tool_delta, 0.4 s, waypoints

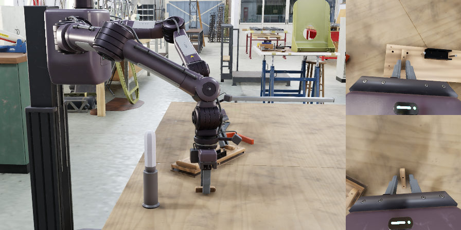R 93 489 1204, 0 100 0, 6 0 -100, 32. L 185 460 1549, 36 88 -30, -63 0 -77, 12. Base. Camera 1265, 0 22 97, 100 0 0

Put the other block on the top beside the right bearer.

R500501502 L499500503500500500488 B500500500
